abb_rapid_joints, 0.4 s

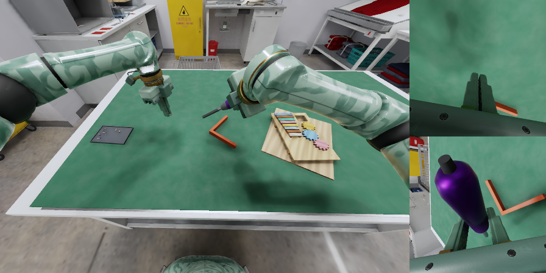R joints 94 32 -69 120 85 -117 0, 583 -95 194, 69 9 -72, -64 -41 -65, 31. L joints 110 26 -95 70 136 -103 141, 625 145 114, -6 -15 -99, 91 -41 1, 2. Torso joints 188. Base. Head 0 50. Camera 214 0 456, 65 0 -76, 0 -100 0
T_ROB_R: MoveAbsJ [94.1,32.3,-69.2,120.4,84.8,-117.0,-0.1], vmax, fine, tool0;
T_ROB_R: g_MoveTo 30.7;
T_ROB_L: MoveAbsJ [110.3,26.2,-95.2,70.0,135.6,-102.8,140.9], vmax, fine, tool0;
T_ROB_L: g_MoveTo 1.6;
Set_torso [188.1];
Set_base [0.0,0.0,0.0];
Set_head [0.0,49.7];

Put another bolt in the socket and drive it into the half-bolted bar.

T_ROB_R: MoveAbsJ [90.7,20.1,-75.6,121.6,71.3,-122.8,28.8], vmax, fine, tool0;
T_ROB_R: g_MoveTo 0.4;
T_ROB_L: MoveAbsJ [110.3,26.2,-95.2,70.1,135.6,-102.7,140.9], vmax, fine, tool0;
T_ROB_L: g_MoveTo 0.0;
Set_base [-0.1,0.0,0.0];
